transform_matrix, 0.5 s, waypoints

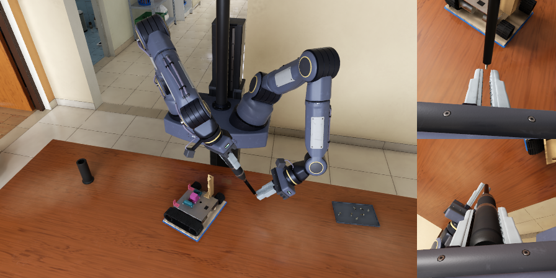R 439 137 249, -13 48 -87, -62 -73 -31, 32. L 411 239 92, 19 -71 -67, -96 -26 1, 9. Base. Camera 1143 244 915, -76 -20 -62, -24 97 -1
right matrix: 0.777 -0.616 -0.129 0.439 -0.495 -0.725 0.479 0.137 -0.388 -0.309 -0.868 0.249; gripper: 0.032
left matrix: 0.182 -0.965 0.190 0.411 -0.648 -0.263 -0.714 0.239 0.739 0.007 -0.673 0.092; gripper: 0.009
base: 0.000 0.000 0.000

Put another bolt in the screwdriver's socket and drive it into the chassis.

right matrix: 0.910 -0.404 -0.092 0.461 -0.358 -0.879 0.315 0.083 -0.208 -0.254 -0.945 0.269; gripper: 0.000
left matrix: -0.338 -0.927 0.164 0.398 -0.751 0.160 -0.641 0.303 0.567 -0.340 -0.750 0.089; gripper: 0.010
